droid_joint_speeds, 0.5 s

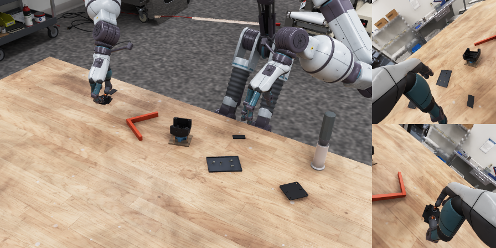R joints 117 66 -124 108 47 -32 55, 688 -352 829, 0 0 -100, 97 24 0, 27, tips 24 26 134, 25 90 136, 9 56 79. L joints 36 45 -14 132 37 -88 29, 582 254 935, 0 0 -100, -99 17 0, 119, tips 21 14 152, 30 -130 154, 6 -130 154. Torso joints 477. Base. Camera 1772 676 1699, -71 -42 -56, -52 85 3

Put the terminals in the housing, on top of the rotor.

[0.14, -0.13, 0.03, 0.05, 0.70, 0.09, -0.99, 0.90, 0.000, 0.000, 0.000, 0.000, 0.000, 0.000, 0.000, 0.000, 0.000, -0.01, 0.00, -0.01, -0.02, -0.01, 0.02, -0.01, 0.00, 0.000, 0.000, 0.000, 0.000, 0.000, 0.000, 0.000, 0.000, 0.000, 0.004, 0.000, 0.000, 0.000]
